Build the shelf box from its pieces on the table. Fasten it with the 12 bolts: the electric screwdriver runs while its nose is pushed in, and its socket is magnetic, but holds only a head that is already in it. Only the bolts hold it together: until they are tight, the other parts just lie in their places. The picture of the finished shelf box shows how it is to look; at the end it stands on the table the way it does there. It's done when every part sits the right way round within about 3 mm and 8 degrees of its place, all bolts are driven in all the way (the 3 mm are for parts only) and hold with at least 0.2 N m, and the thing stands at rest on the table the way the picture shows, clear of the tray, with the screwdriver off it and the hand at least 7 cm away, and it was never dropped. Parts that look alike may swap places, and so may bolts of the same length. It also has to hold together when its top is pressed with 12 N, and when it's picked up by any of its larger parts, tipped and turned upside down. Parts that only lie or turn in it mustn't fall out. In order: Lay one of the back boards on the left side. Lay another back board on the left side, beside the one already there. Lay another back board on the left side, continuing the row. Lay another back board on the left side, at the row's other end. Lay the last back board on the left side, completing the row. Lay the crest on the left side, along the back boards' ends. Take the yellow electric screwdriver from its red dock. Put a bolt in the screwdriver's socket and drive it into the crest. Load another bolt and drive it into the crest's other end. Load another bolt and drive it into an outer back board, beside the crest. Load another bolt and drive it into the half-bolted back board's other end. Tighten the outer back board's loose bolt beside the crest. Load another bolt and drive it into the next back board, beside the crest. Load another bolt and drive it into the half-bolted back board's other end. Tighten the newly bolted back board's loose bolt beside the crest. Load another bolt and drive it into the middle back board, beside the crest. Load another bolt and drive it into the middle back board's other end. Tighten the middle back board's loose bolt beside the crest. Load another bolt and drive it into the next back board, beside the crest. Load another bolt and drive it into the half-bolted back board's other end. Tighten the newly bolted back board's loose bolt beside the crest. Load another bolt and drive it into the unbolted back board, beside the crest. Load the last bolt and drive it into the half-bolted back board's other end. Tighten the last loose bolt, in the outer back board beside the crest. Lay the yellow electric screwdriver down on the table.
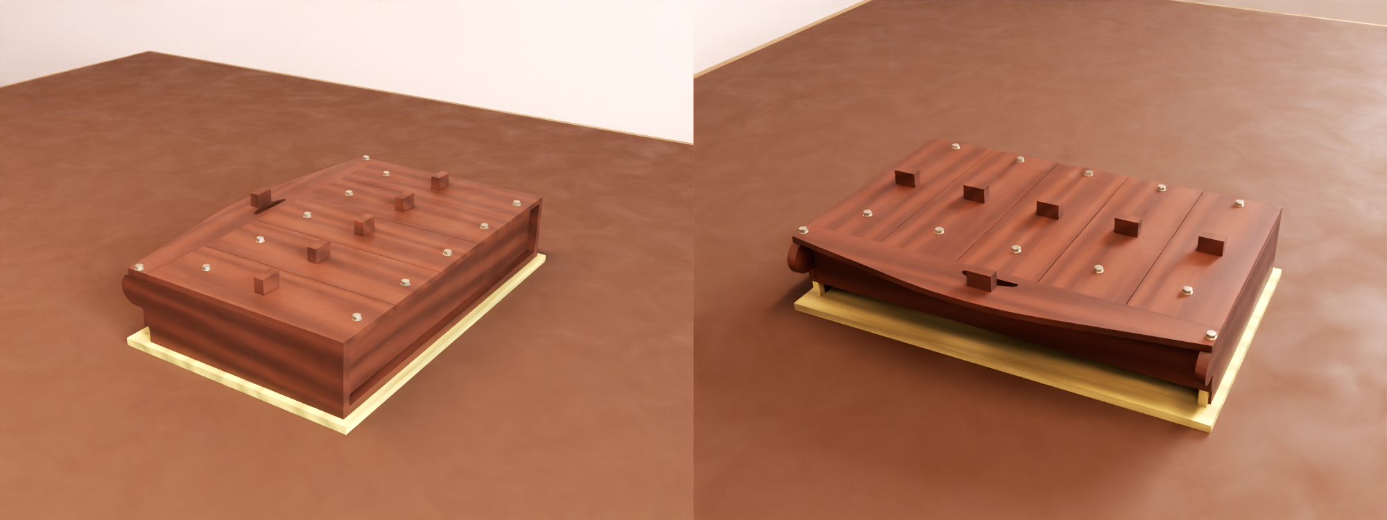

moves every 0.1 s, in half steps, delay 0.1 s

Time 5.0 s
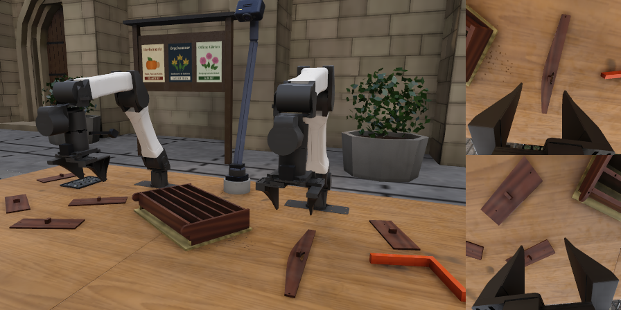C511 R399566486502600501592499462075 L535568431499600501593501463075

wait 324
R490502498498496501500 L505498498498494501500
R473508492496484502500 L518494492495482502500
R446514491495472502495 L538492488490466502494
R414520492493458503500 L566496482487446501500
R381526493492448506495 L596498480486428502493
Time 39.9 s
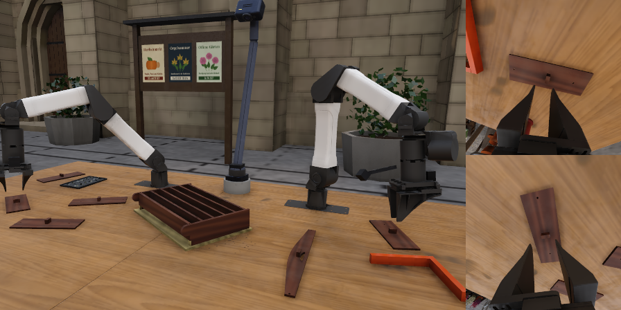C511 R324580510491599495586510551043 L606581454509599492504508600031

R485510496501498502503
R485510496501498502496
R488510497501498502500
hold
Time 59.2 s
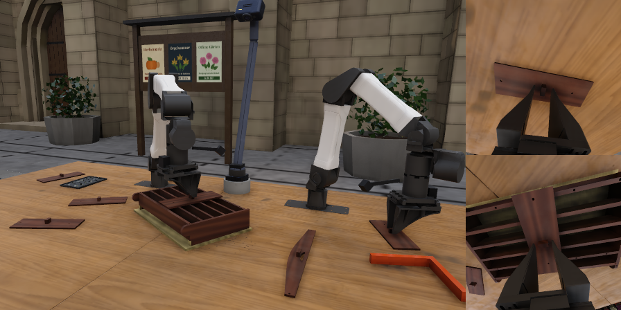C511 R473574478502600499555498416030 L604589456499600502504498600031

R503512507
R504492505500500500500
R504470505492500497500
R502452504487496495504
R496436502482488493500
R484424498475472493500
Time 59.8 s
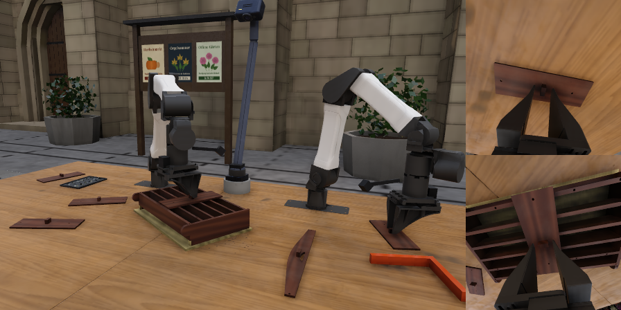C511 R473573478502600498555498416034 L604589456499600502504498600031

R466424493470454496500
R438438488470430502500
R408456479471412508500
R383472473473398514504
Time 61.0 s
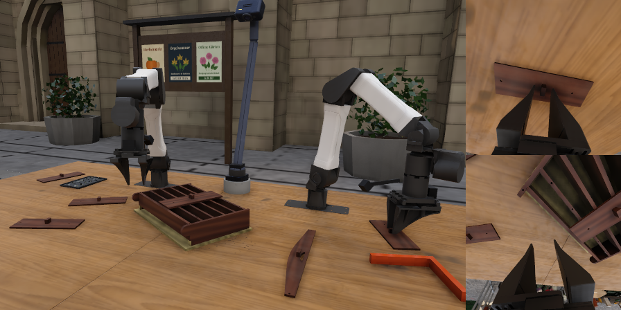C511 R432565472501598480600500505038 L604589456499600502504498600031

R342478454486380539500
R345488455491380539500
R347502456496378537500
R353524460504380533500
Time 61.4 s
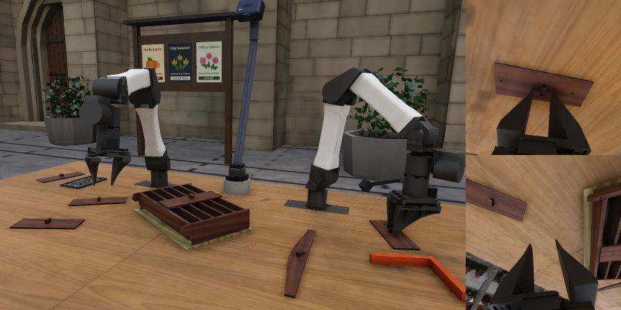C511 R410564469497597477585514551043 L604589456499600502504498600031

R364548464511380526503
R379578474520386520500
R394598483525392513497
R409604492525404507500
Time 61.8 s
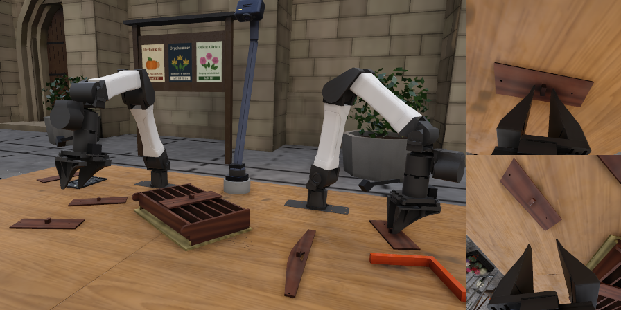C511 R389568467495598479550521584046 L604589456499600502504498600031

R420602498523418503500
R433594501521440502500
R446582502518460501506
R460566498514476503500
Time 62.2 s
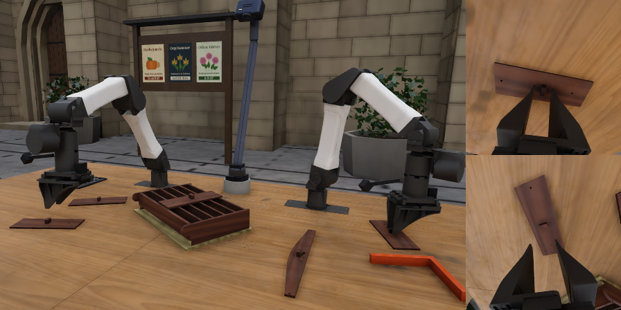C511 R377580467498599490517511598042 L604589456499600502504498600031

R473548492
R477532488504492505500
R481520487502496504500
hold
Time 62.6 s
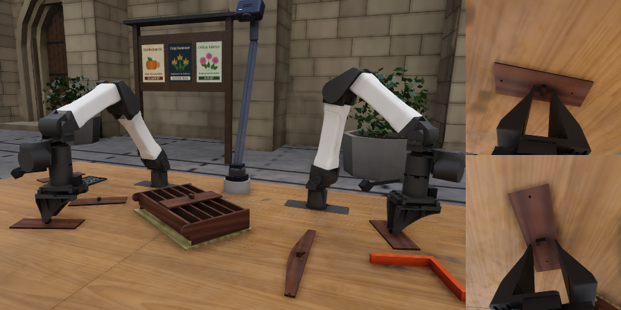C511 R373588469500600497508503600042 L604589456499600502504498600031

R483510486
hold
hold
hold
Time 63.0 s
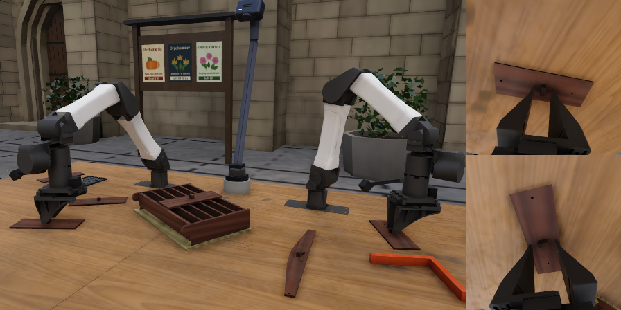C511 R373589468499600497508503600042 L604589456499600502504498600031

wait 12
R485508491499498503460
R485508491499498503460
R485508491499498503462
hold
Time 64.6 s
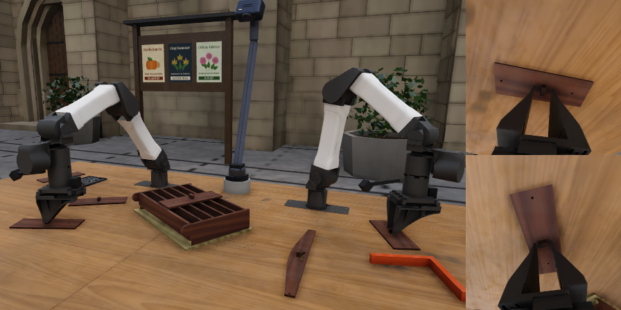C511 R373589468499600497508503600017 L604589456499600502504498600031

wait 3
R488508492
R487490490496500506500
R485460485489500509500
R488438483484504509500
R495422485481510511500
R509406485478524510500
R523396488475542509500
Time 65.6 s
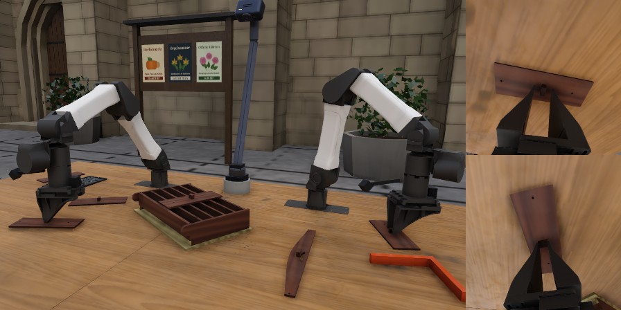C511 R373587468499600495508505600016 L604589456499600502504498600031

R545398489477560503500
R572410486479574496500
R592420486481584491500
R603426490481590487500
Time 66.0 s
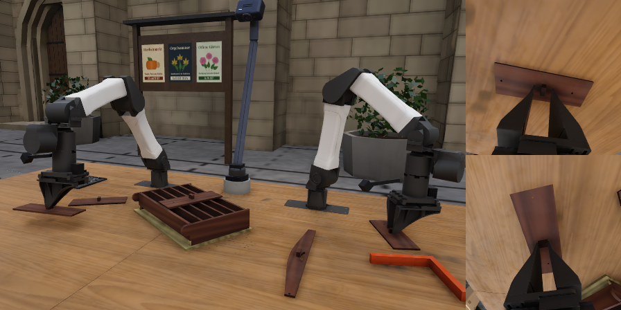C511 R379577465496599487529514595016 L604589456499600502504498600031

R609428496484594483500
R616426500483598481500
R622422499482600479500
R630422502483600477500
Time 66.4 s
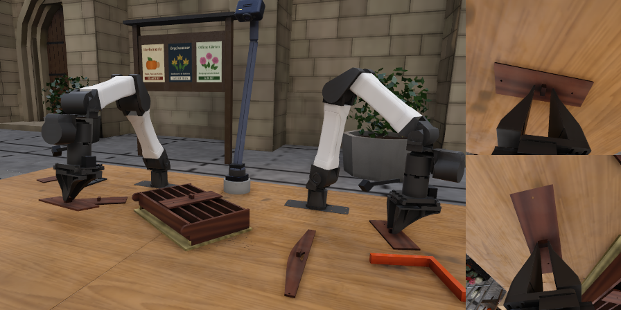C511 R394572463497599483562515577016 L604589456499600502504498600031

R634424502482598475500
R635426504484594474500
R636438506488594473500
R638456505496596471500
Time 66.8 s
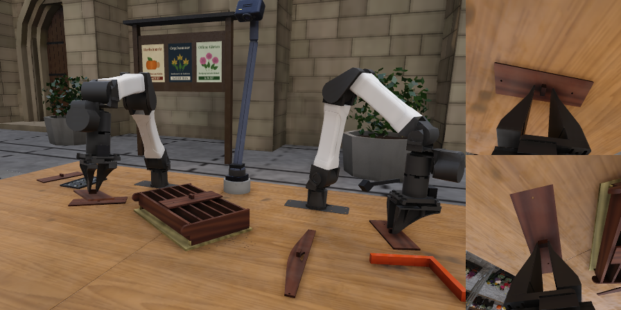C511 R411565462499598479587511547016 L604589456499600502504498600031

R639472504501598473500
R639488504508600474500
R638504505512598477500
R633518505517596479500
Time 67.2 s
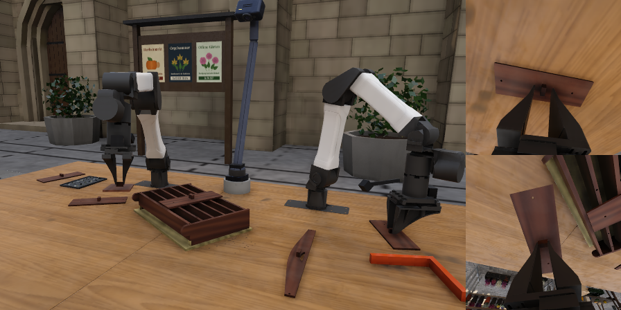C511 R430561462502597476599501511016 L604589456499600502504498600031

R629528505520596480500
R626526504519598483500
R627518501518600486500
R629512500516602486500
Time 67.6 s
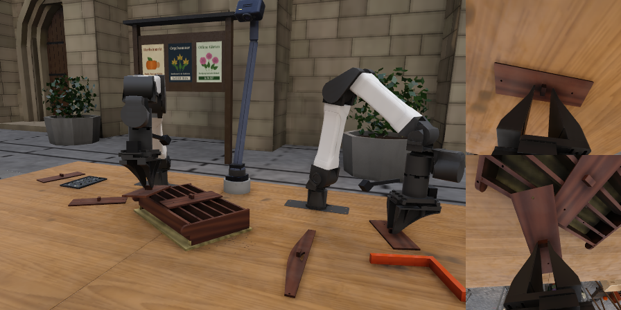C511 R449564462503598483596492474016 L604589456499600502504498600031

R629510500515598489500
R623514503516596491500
R615518504516590493500
R605522506516582493500
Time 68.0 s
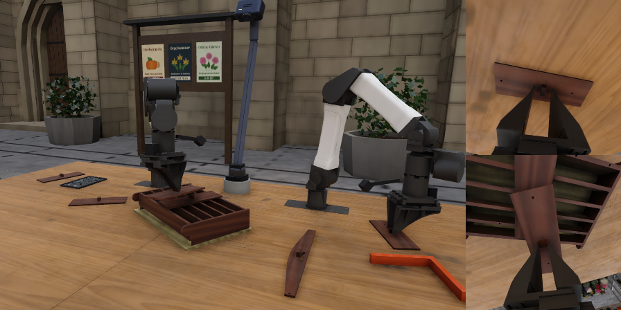C511 R467564463504599486579488439016 L604589456499600502504498600031

R591528508517568495500
R575534511518550496500
R556536508518534496500
R538538507516520497500
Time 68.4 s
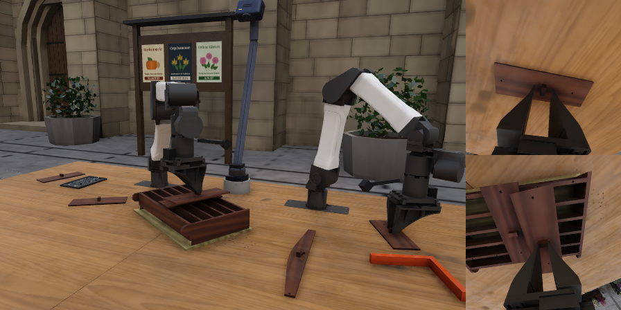C511 R480567464504600491559491420016 L604589456499600502504498600031

R523536507514510498500
R513528505513506499500
R511522504
hold
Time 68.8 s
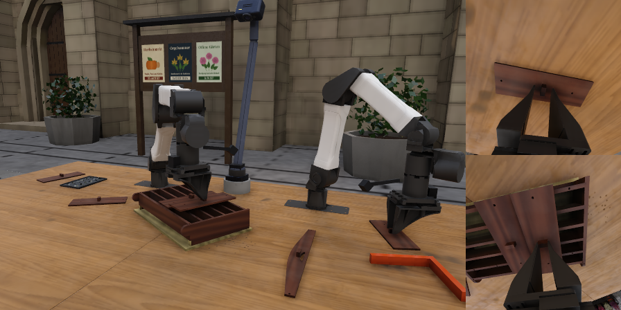C511 R482571465504600496555494416016 L604589456499600502504498600031

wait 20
R507510501
R501518502507500501500
R498526501
R496530502508500503500
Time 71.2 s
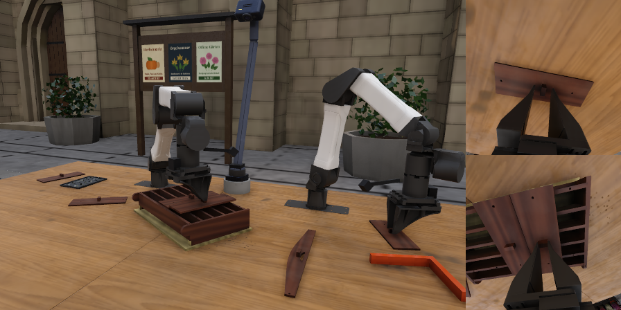C511 R483572465504600497555495416016 L604589456499600502504498600031

R496530502
R496526506508498503500
R496522511510496502500
R495522513511496504500
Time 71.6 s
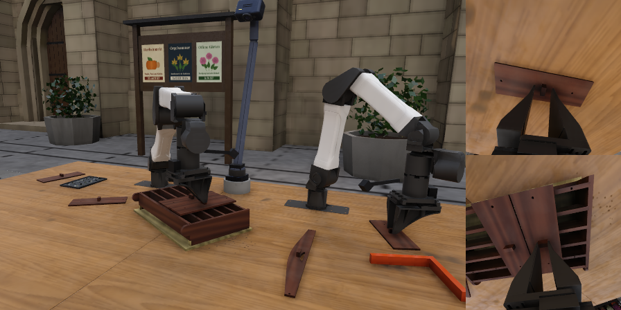C511 R482573465503600498554496416016 L604589456499600502504498600031

hold
hold
R496518511
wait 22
R497508508505498502500
R497494508503500501500
R497490508
hold
hold
hold
hold
hold
R498490505502500499500
hold
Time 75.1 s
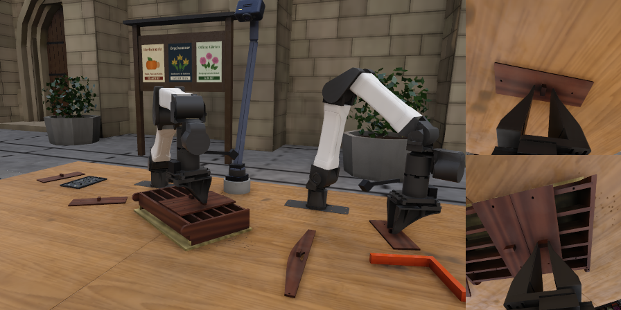C511 R482574465503600499555498416016 L605589456499600502504498600031

hold
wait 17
L502498499500500500469
hold
hold
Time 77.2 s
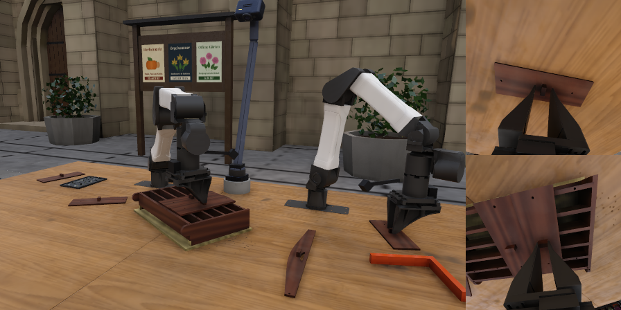C511 R482573465502600499555498416016 L605589456499600502504498600017

hold
R500492504500500500515
R500492504500500500514
R499492503
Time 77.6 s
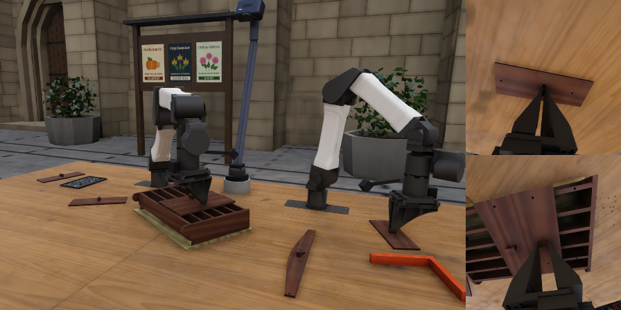C511 R482573465502600499555498416029 L605589456499600502504498600006

R499480503497500499500 L503492497497500497500
R499460503492500497500 L506482493493500494500
R496442500489500494500 L506464489487506490500
R492426497483498492500 L508444483482512484500
R479410487479500492505 L501430478479526481500
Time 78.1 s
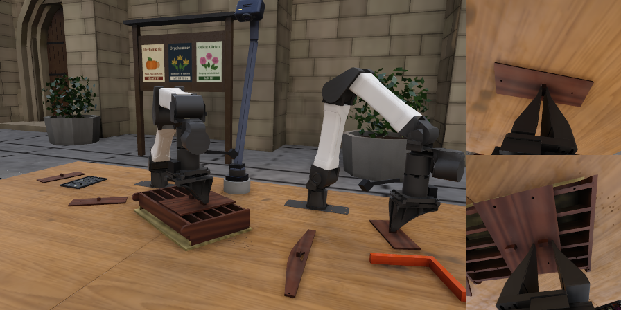C511 R482573465503600499555497416030 L605588455500600501504499600006

R464404477474500492500 L491426474479542481500
R435420461475506493497 L471434469484560483500
R405450448481510495500 L452448466491578489500
R381482443488514499500 L438464468497590493500
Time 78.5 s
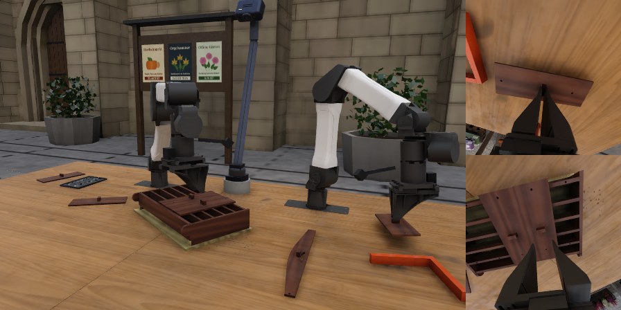C511 R477565463505599491553490416032 L603580452508599491520507598006

R368508442496516502500 L431476473502596495500
R362518445496516502500 L429482477505600496500
R358522451499516503500 L429482477505600496500
R355526459499516503500 L429480479505600496500
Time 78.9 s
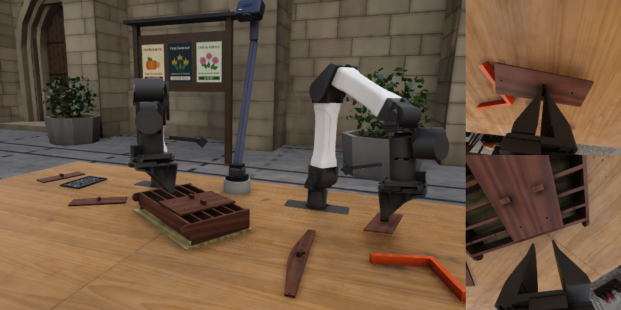C511 R458564456503599488543488411032 L593578448506599489559505581006

R351528465502516504500 L432480480503600497500
R346526473499516503500 L431480482503602497500
R344520479497516503500 L430482485505602496500
R343518490497516503500 L426482486505602496500
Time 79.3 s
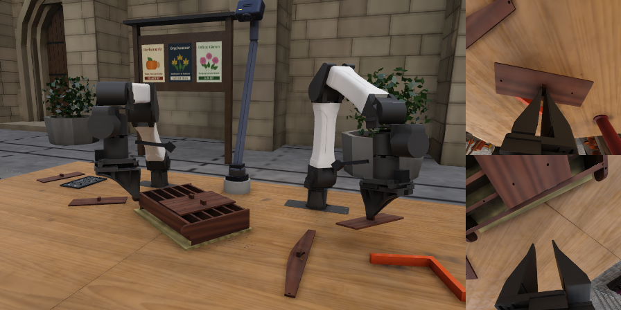C511 R436567452501599489533489406032 L583576445503599488588503548006

R342520499500516504500 L426480486503602497500
R344522507500516504500 L427480488503600497500
R344524514502516504500 L428480490502600495500
R343524521500516504500 L428480490502600495500
